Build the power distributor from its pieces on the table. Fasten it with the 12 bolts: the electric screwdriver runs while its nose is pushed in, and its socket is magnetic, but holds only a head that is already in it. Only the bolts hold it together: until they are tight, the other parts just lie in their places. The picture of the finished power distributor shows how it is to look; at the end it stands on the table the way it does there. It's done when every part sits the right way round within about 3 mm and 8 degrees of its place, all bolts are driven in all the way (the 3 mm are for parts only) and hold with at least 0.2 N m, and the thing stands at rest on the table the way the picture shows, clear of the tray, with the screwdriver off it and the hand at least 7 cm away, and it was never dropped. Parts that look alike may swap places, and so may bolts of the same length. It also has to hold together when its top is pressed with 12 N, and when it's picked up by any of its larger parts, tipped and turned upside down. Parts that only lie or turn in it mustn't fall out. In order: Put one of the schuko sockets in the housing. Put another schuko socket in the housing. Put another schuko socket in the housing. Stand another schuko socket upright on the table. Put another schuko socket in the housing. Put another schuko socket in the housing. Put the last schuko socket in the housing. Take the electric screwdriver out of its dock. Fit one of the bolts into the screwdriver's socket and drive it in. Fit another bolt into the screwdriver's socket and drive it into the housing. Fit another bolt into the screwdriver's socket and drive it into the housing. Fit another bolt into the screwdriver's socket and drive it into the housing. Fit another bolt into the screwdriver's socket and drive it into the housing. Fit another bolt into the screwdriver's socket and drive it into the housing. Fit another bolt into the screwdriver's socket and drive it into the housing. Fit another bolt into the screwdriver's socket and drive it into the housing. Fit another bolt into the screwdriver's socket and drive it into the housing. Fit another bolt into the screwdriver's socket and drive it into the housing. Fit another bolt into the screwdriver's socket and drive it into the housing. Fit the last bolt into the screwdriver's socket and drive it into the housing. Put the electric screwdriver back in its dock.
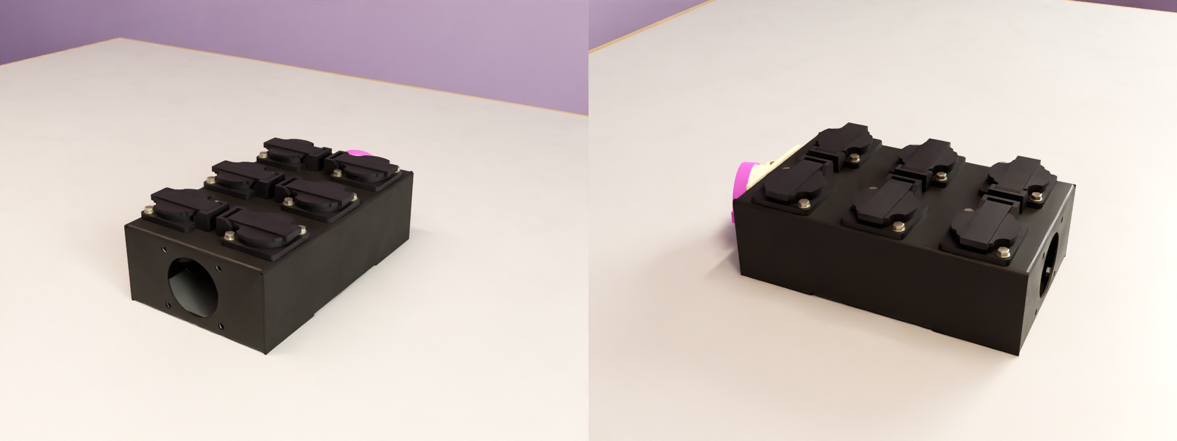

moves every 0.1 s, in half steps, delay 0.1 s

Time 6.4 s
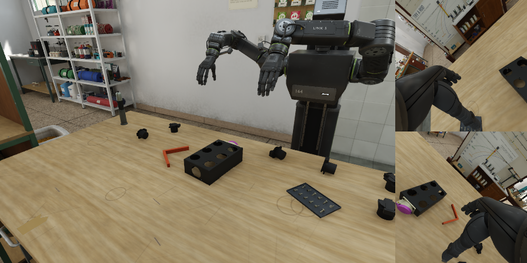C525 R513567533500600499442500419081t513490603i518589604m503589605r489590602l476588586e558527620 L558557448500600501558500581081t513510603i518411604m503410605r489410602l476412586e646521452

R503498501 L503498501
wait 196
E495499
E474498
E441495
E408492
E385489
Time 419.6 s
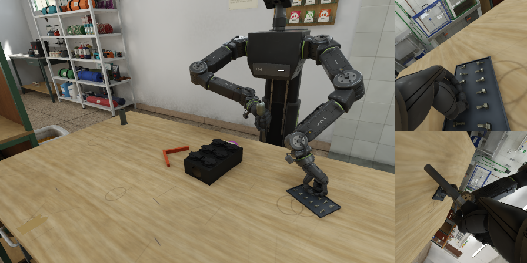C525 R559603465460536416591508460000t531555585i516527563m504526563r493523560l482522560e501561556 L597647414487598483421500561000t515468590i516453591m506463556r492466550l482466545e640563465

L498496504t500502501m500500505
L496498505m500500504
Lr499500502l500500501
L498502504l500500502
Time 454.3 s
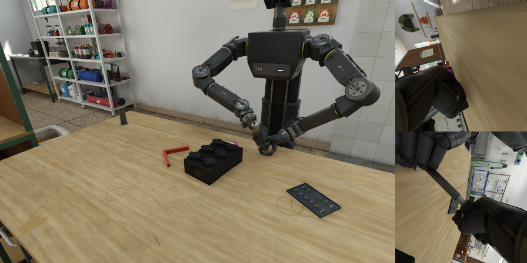C525 R559622464473561426593496463000t531555585i516528563m505526563r493522560l482522559e504566556 L572646485451554432581500442000t515467590i516456592m506463553r492464547l482465543e658570470

hold
hold
hold
Ri502509482
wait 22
Rm499512483
hold
hold
hold
hold
Rm500512483
hold
hold
hold
hold
hold
hold
hold
hold
hold
Ri501509482
hold
hold
hold
hold
hold
hold
hold
R503494508495498506500
R507490512486498515500
R510486517479498523500e502522513
R513484520477500527500
R514484522479502526500
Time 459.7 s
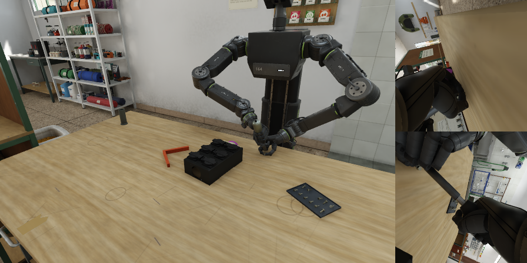C525 R560621465468553421593502464000t531555585i516528563m505526563r493522560l482522559e504569558 L572646485451554432581500442000t514467590i516456592m506463553r492464547l482465543e658570470

R513486520481502524500
R510488517484502519500
R507492512490502513500
R504496509495502506500
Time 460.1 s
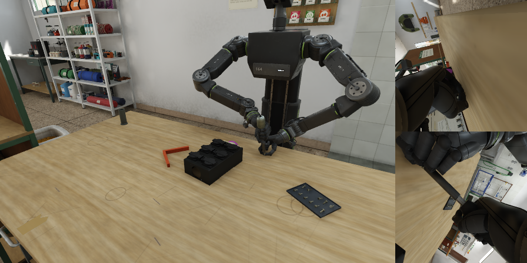C525 R561618468462539416592510462000t531555585i516528563m505526563r493522560l482522559e505572560 L572646485451554432581500442000t514467590i516456592m506463553r492464547l482465543e658570470

R502500506
hold
R501500502
R501500502500500500500i502509482
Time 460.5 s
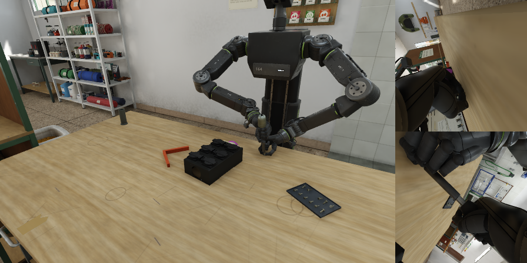C525 R562619469460537416592511462000t531555585i516528563m505526563r493522560l482522559e505573560 L572646485451554432581500442000t514467590i516456592m506463553r492464547l482465543e658570470

Rm500512483
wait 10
Rr499514481
Rt497505498
hold
hold
hold
hold
hold
Rl500511479
Rt498505496
hold
Rr498514481
hold
hold
Rl499510479
hold
hold
hold
Rt498504498
hold
hold
hold
hold
hold
Ri501509482
hold
hold
hold
hold
Rm499512483
hold
hold
Rt497504498
hold
hold
Rm500512483
L500498503
hold
hold
hold
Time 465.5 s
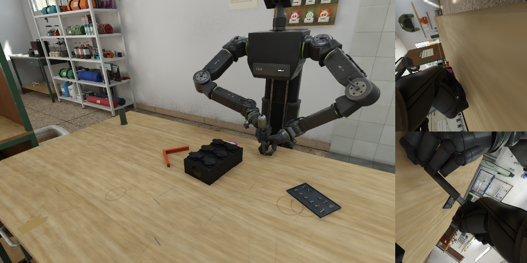C525 R562619468460537416592511462000t531555586i516528563m505526563r493522560l482522559e506573560 L572646485451554432581500442000t514467590i516456592m506463553r492464547l482465543e658570470

hold
hold
hold
hold
Ri502509482
hold
hold
hold
hold
Rt498504498
hold
Rr498514481
hold
hold
Rm500512483
Rt498505497
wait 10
Lt501495498
hold
hold
R501500504 Li501506495
hold
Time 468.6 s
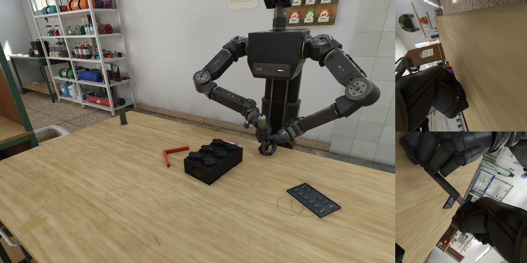C525 R562619468460537416592511462000t531555586i516528563m505526563r493522560l482522559e506573560 L572646485451554432581500442000t515467590i516456592m506463553r492464547l482465543e658570470

Rl499510479
R498500504
hold
R500502503
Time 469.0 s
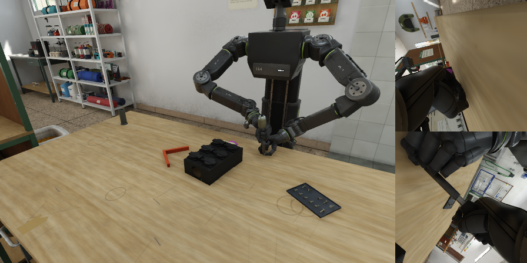C525 R562619469460537416592511462000t531555586i516528563m505526563r493522560l482522559e506574560 L572646485451554432581500442000t515467590i516456591m506463553r492464547l482465543e658570470

R501502502
R501504502
Lt500495498
R502504503
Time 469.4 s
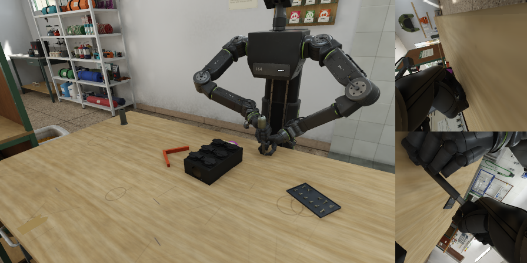C525 R562620468460538416592511462000t531555586i516528563m505526563r493522560l482522559e506574560 L572646485451554431581500442000t515467590i516456591m506463553r492464547l482465543e657570470

R502504503
hold
R502504503
hold
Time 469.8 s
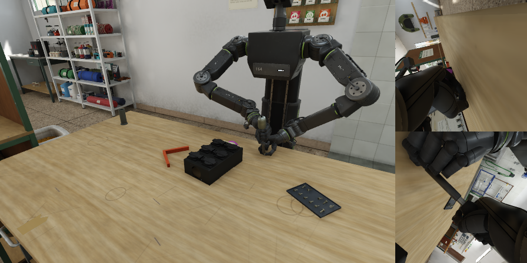C525 R562620468460538416592511462000t531555586i516528563m505526563r493522560l482522559e506574560 L572646485451554432581500442000t515467590i516456591m506463553r492464547l482465543e657570470

Rr499514481
Rl500511479
R504502505
Li501506496
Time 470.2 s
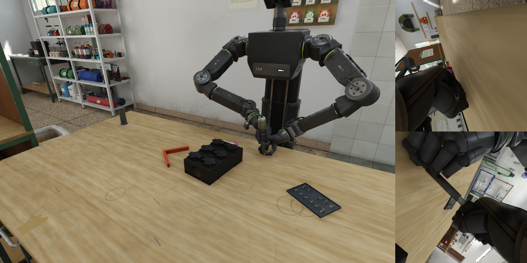C525 R562620468460538416592511462000t531555586i516528563m505526563r493522560l483522559e506574560 L572646485451554432581500442000t515467590i516456591m506463553r492464547l482465543e658570470

hold
R500502507
hold
R498504507
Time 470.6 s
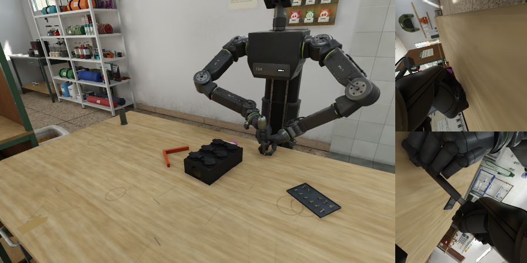C525 R562620469461538416592511462000t531555586i516528563m505526563r493522560l483522560e506574560 L572646485451554432581500442000t515467590i516456591m506463553r492464547l482465543e658570470

hold
R500504503
R501504502
hold
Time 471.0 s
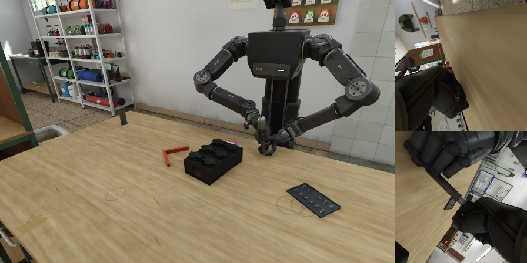C525 R562620469461538416592511462000t531555586i516528563m505526563r493522560l483522560e506574560 L572646485451554431581500442000t515467590i516456591m506463553r492464547l482465543e658570470

R504504502
R505502504l499510479
hold
Rr498514481
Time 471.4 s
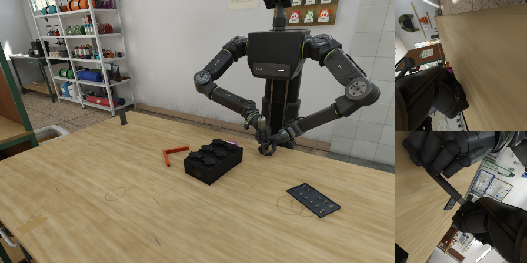C525 R562620468460538416592511462000t531555586i516528563m505526563r493522560l482522559e506574560 L572646485451554432581500442000t515467590i516456591m506463553r492464547l482465543e658570470

R502504506
hold
R502506506
hold
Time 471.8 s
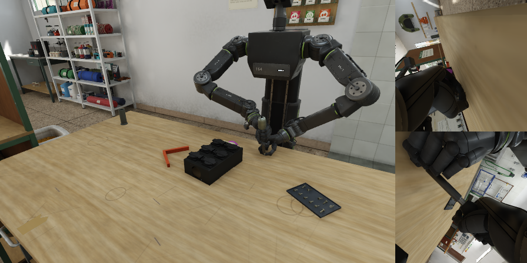C525 R562621468461538416592511462000t531555586i516528563m505526563r493522560l482522559e506574560 L572646485451554432581500442000t515467590i516456591m506463553r492464547l482465543e658570470

hold
R502502506
R502500506e500500500
hold
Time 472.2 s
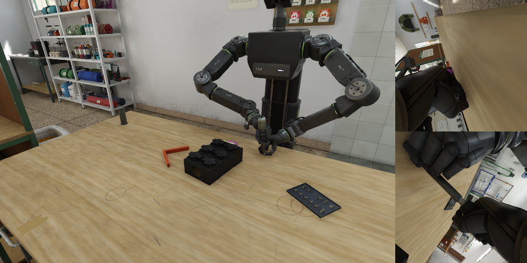C525 R562620469461538416592511462000t531555586i516528563m505526563r493522560l482522559e506574560 L572646485451554432581500442000t515467590i516456591m506463553r492464547l482465543e658570470

hold
hold
hold
Lt500495497
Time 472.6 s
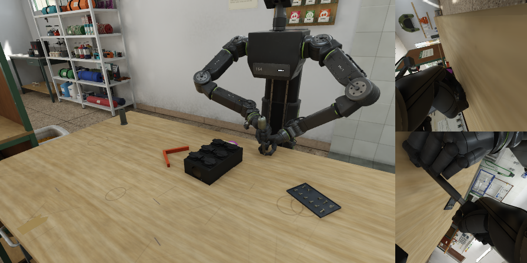C525 R562620469461538416592511462000t531555586i516528563m505526563r493522560l482522559e506574560 L572646485451554432581500442000t515467590i516456591m506463553r492464547l482465543e658570470

hold
hold
hold
hold
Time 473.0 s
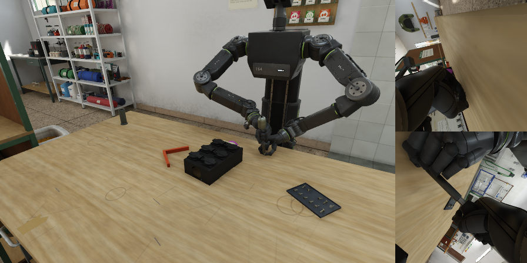C525 R562620469461538416592511462000t531555586i516528563m505526563r493522560l482522559e506574560 L572646485451554431581500442000t515467590i516456591m506463553r492464547l482465543e658570470

hold
hold
Rl500511479
hold
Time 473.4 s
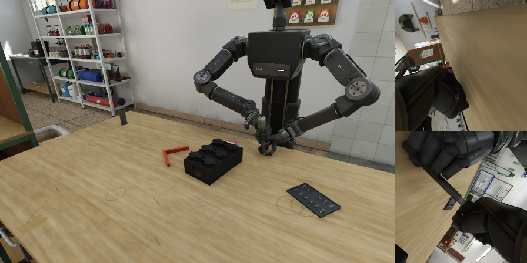C525 R562620469461538416592511462000t531555586i516528563m505526563r493522560l482522559e506574560 L572646485451554432581500442000t515467590i516456591m506463553r492464547l482465543e658570470

Li501506497
hold
hold
hold
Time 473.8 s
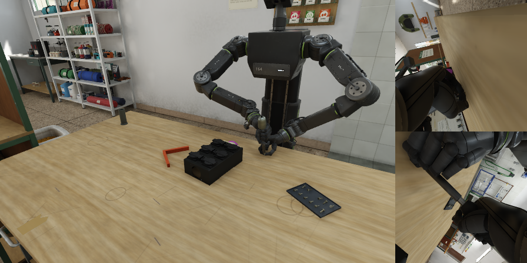C525 R562620469461538416592511462000t531555586i516528563m505526563r493522560l483523560e506574560 L572646485451554431581500442000t515467590i516456591m506463553r492464547l482465543e658570470

hold
hold
hold
Rl499510479
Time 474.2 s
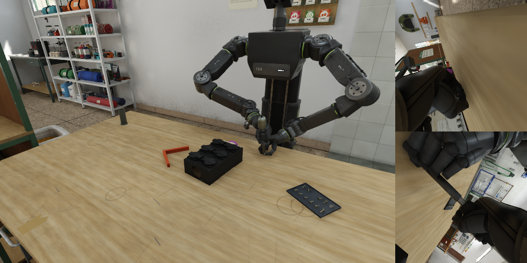C525 R562620469461538416592511462000t531555586i516528563m505526563r493522560l483523560e506574560 L572646485451554431581500442000t515467590i516456591m506463553r492464547l482465543e658570470

hold
hold
Rr499514481
hold
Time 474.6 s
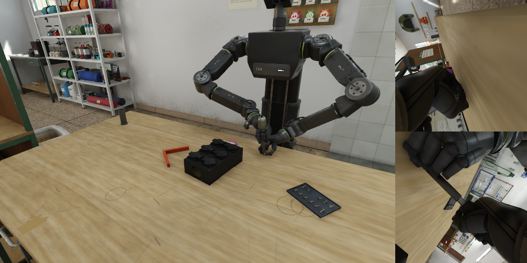C525 R562620469461538416592511462000t531555586i516528563m505526563r493522560l482522559e506574560 L572646485451554431581500442000t515467590i516456591m506463553r492464547l482465543e658570470

hold
hold
hold
hold
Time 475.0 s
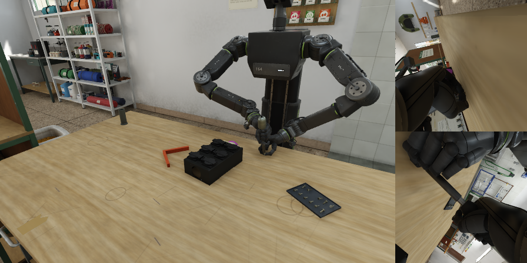C525 R562620469461538416592511462000t531555586i516528563m505526563r493522560l482522559e506574560 L572646485451554431581500442000t515467590i516456591m506463553r492464547l482465543e658570470

hold
hold
hold
hold
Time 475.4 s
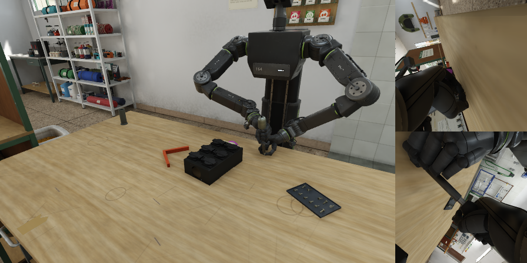C525 R562620469461538416592511462000t531555586i516528563m505526563r493522560l482522559e506574560 L572646485451554431581500442000t515467590i516456591m506463553r492464547l482465543e658570470

hold
Rr498514481
hold
hold
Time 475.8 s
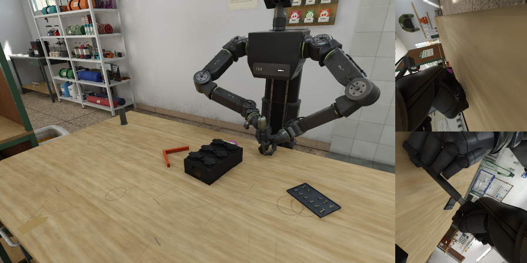C525 R562620469461538416592511462000t531555586i516528563m505526563r493522560l482522559e506574560 L572646485451554431581500442000t515467590i516456591m506463553r492464547l482465543e658570470

hold
hold
hold
hold
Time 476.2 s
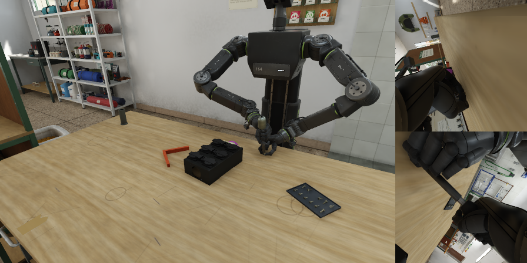C525 R562620469461538416592511462000t531555586i516528563m505526563r493522560l482522559e506574560 L572646485451554431581500442000t515467590i516456591m506463553r492464547l482465543e658570470

hold
hold
hold
hold
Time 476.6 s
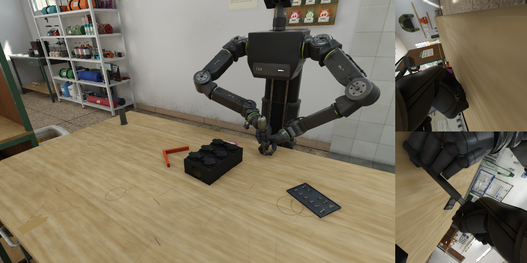C525 R562620469461538416592511462000t531555586i516528563m505526563r493522560l482522559e506574560 L572646485451554431581500442000t515467590i516456591m506463553r492464547l482465543e658570470

R501502504
R500500503l500511479
R500498503
R500496503
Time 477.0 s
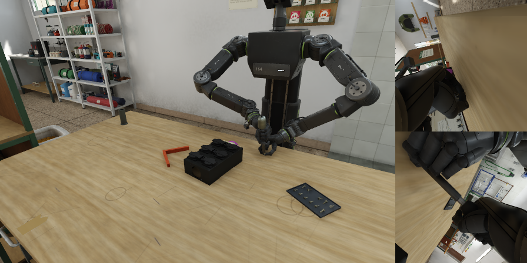C525 R562620469461538416592511462000t531555586i516528563m505526563r493522560l483522559e506573560 L572646485451554432581500442000t515467590i516456591m506463553r492464547l482465543e658570470

R500494503
R500492503
R500490503
R500484500
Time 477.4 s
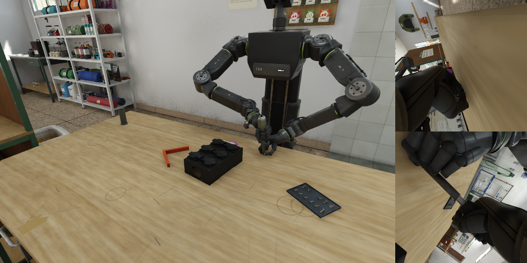C525 R562619469460537416592511462000t531555586i516528563m505526563r493522560l483523560e505573560 L572646485451554431581500442000t515467590i516456592m506463553r492464547l482465543e658570470

R498484497502500499500
R494494495508498491500l499510479
R490506490517498482500
R484518485527496473500 L500500503
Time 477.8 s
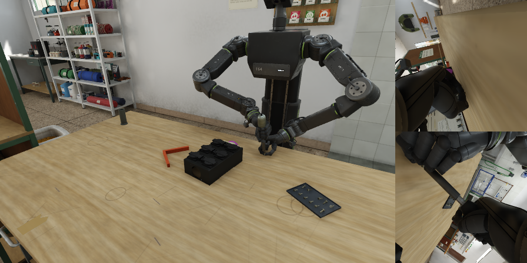C525 R561619467462542417592509463000t531555586i516528563m505526563r493522560l482522559e505571559 L572646485451554431581500442000t515467590i516456592m506463553r492464547l482465543e658570470

R481520482531496467500
R484518482529496469500i501509481
R488512487522498476500
R492504493
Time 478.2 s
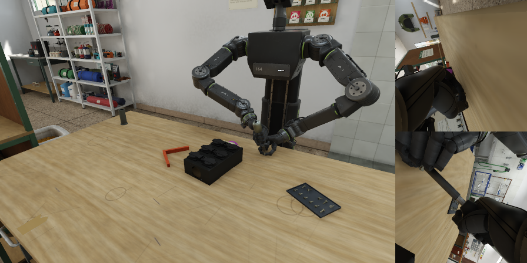C525 R559623464473560425594499465000t531555586i516528563m505526563r493522560l482522559e504566556 L572646485451554431581500442000t514467590i516456592m506463553r492464547l482465543e657570470

hold
hold
Li501506496
hold
hold
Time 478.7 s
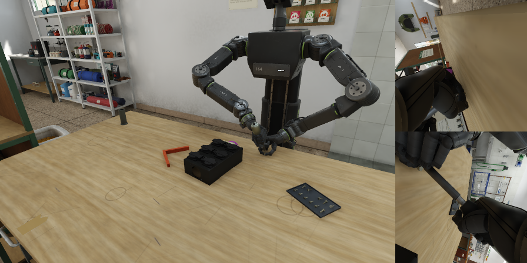C525 R558623464474562426594498465000t531555586i516528563m505526563r493522560l482522559e504564555 L572646485451554432581500442000t514467590i516456592m506463553r492464547l482465543e657570470

hold
hold
hold
Ri502509482
hold
hold
hold
hold
hold
Rm499512483
hold
hold
hold
hold
Rm500512483
hold
hold
hold
hold
hold
hold
hold
hold
hold
hold
Ri501509482
Rr499514482
hold
hold
hold
Rm500512483
hold
hold
Ri502509482
hold
Rt498505496
Rr498514482
hold
hold
Rt498505498
hold
hold
hold
hold
hold
Rt497505497
hold
hold
hold
hold
hold
hold
hold
Ri501509482
hold
hold
hold
hold
Rt498504498
hold
hold
Ri502509482
Lt501495498
hold
hold
hold
hold
Rt498505497
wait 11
Rl500511479
hold
hold
hold
hold
Lt502495498
Rl499511479
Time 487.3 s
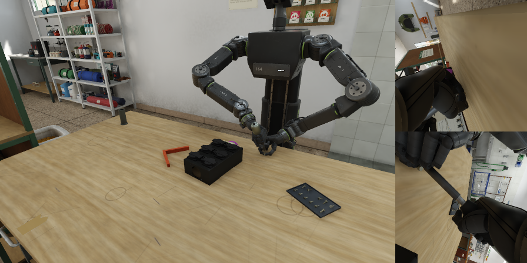C525 R558623464474562426594498465000t531555586i516528563m505526563r493522560l483523560e504564555 L572646485451554432581500442000t514467590i516456592m506463553r492464547l482465543e657570470

hold
hold
Rr498514481
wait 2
Rl499510479
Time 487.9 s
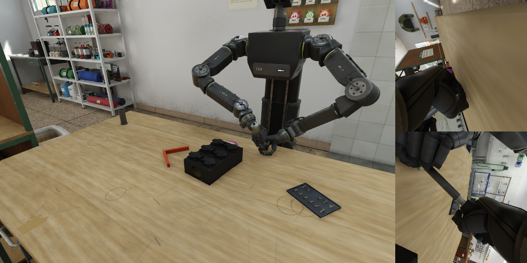C525 R558623464474562426594498465000t531555586i516528563m504526563r493522560l482522559e504564555 L572646485451554432581500442000t515467590i516456592m506463553r492464547l482465543e657570470

hold
hold
hold
hold
hold
Rr498514482
hold
Ri501509482
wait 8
Ri502509482
hold
Rm499512484
Lt501494498
Rt497505496r499514482
hold
Lt501495498
hold
Rt498504498
hold
Rl499511479
hold
Rm500512484
hold
Rt498504498
hold
hold
hold
Rt497504498
hold
hold
hold
hold
Rr498514482
hold
Rm500512483
hold
Rt498504498l500511479
hold
hold
hold
hold
hold
hold
Rl499510479
hold
hold
hold
hold
hold
hold
hold
R502494506498500504500
R506490511488504511500
R509484516479506518500e503532520
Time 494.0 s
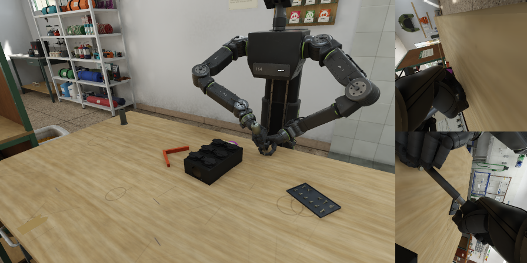C525 R559622465471559425593500464000t531555585i516528563m505526563r493522560l482522559e504565556 L572646485451554432581500442000t515467590i516456592m506463553r492464547l482465543e657570470

R511480522471506524500
R512478523469506523500
R511482522471506521500
R510486517475504516500
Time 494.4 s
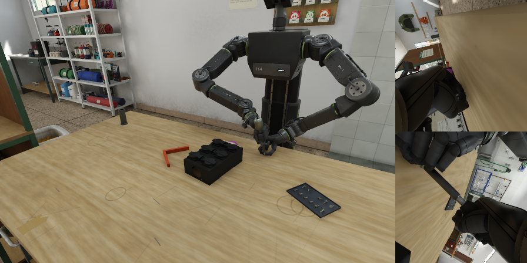C525 R560619467463543418592505461000t531555585i516528563m505526563r493522560l482522559e505573561 L572646485451554432581500442000t515467590i516456592m506463553r492464547l482465543e657570470

R510490513482502513500 Lt500495498
L501498502
R504498505495500504500i501509483
Rt498504498 Lt500495497
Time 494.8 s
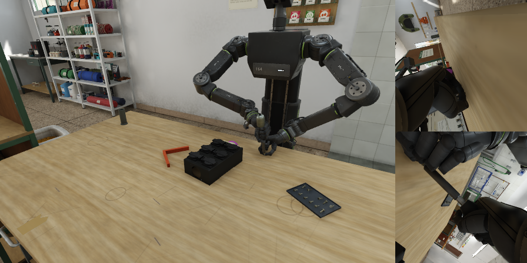C525 R561618468460534415591507460000t531555585i516528563m505526563r493522560l482522559e506576563 L572646485451554432581500442000t515467590i516456592m506463553r492464547l482465543e658570470

R501500504
L500498503
R501500504
Rm500512484
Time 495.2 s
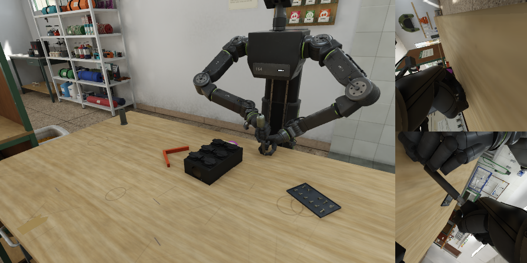C525 R561618469460534415591507460000t531555586i516528563m505526563r493522560l482522559e506577563 L572646485451554432581500442000t515467590i516456592m506463553r492464547l482465543e658570470

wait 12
Rt498505497
Ri502509482
hold
hold
hold
hold
hold
hold
hold
hold
hold
Rm499512484
hold
hold
hold
hold
hold
hold
hold
hold
hold
hold
hold
Rm500512484
hold
hold
hold
hold
hold
hold
Ri501509483
hold
hold
hold
hold
hold
hold
hold
Ri502509483
hold
hold
hold
hold
Rt497505497
Rm500512483
hold
hold
hold
hold
hold
hold
hold
hold
Rt498505497
hold
hold
Ri501509482
hold
hold
hold
hold
Rm500512484r499514482
hold
hold
R502500503
hold
R502502503i502509482
hold
